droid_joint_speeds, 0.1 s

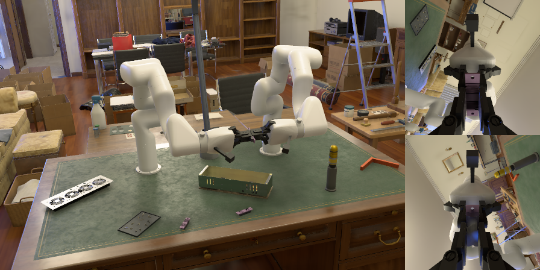R joints 9 17 3 114 98 81 -18, 551 6 312, 0 100 1, -42 1 -91, 15. L joints -19 17 25 116 87 82 -17, 550 59 313, -1 -100 -1, 42 -1 91, 16. Camera 1867 -446 856, -91 20 -36, 24 97 -5

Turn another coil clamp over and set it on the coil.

[0.00, 0.00, 0.00, 0.00, 0.00, 0.00, 0.00, 1.00, 0.00, 0.00, 0.00, 0.00, 0.00, 0.00, 0.00, 0.65]
